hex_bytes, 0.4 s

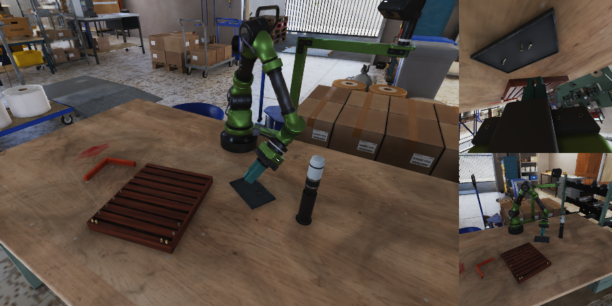R 68 513 641, -63 73 -27, 28 -11 -95, 6. Camera 586, 0 54 84, 100 -1 0

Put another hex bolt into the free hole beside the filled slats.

51D9DE99B93CBE1C62FFD
